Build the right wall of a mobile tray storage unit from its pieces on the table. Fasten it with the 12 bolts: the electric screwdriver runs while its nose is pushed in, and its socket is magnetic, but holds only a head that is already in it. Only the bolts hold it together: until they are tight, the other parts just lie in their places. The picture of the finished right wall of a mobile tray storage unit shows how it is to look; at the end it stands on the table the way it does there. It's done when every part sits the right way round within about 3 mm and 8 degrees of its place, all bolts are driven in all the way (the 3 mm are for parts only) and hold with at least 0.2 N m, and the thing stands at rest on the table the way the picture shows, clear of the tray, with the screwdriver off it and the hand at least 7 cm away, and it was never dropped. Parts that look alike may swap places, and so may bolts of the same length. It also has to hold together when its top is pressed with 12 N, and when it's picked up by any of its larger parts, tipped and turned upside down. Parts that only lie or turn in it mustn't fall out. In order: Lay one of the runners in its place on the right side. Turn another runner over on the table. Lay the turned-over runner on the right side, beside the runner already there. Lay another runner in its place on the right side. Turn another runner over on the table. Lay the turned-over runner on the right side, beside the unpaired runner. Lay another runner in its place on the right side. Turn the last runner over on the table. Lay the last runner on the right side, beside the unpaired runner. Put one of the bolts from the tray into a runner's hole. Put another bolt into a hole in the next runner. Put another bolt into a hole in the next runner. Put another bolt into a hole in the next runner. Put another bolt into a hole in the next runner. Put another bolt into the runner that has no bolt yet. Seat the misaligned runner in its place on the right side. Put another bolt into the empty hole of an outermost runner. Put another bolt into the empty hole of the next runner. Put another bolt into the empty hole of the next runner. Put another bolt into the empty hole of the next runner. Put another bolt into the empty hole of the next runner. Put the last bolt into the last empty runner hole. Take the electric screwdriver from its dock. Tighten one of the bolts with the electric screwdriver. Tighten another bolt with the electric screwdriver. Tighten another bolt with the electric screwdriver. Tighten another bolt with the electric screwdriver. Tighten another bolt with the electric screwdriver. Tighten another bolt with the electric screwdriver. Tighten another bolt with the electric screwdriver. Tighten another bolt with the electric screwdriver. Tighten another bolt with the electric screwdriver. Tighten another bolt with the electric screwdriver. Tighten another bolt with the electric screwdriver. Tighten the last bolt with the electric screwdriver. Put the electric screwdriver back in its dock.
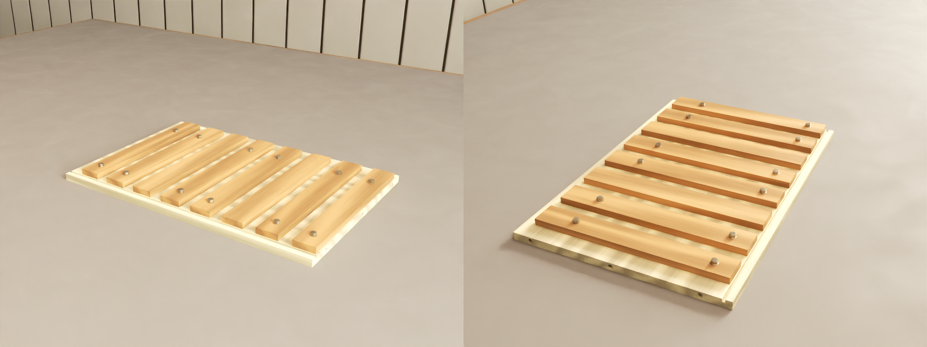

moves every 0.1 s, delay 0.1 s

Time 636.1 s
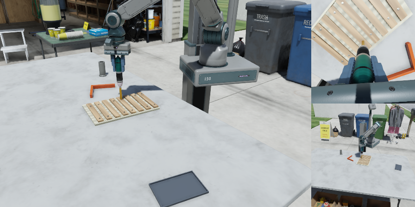C527 R457601533500600501401500517029e535503522

R500504500
hold
hold
R500504500
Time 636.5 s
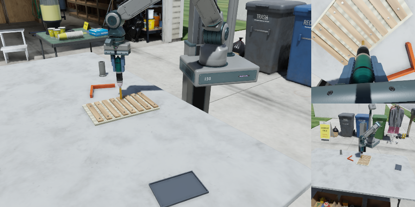C527 R457601533500600501401500517029e535503522

hold
R501505500
hold
hold
